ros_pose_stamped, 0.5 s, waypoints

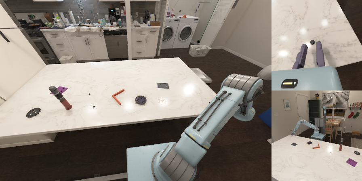R 405 -539 799, 82 -13 -56, -16 -99 0, 27. Base. Camera 21 175 1397, 71 -8 -70, -12 -99 0
pose: {position: {x: 0.4053, y: -0.5386, z: 0.7991}, orientation: {x: 0.881, y: -0.071, z: 0.467, w: 0.037}}
gripper: {position: 0.0267}
base: {forward: 0.0000, left: 0.0000, turn_left: 0.000}

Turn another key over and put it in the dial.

pose: {position: {x: 0.4263, y: -0.5330, z: 0.7754}, orientation: {x: 0.880, y: -0.071, z: 0.467, w: 0.037}}
gripper: {position: 0.0272}
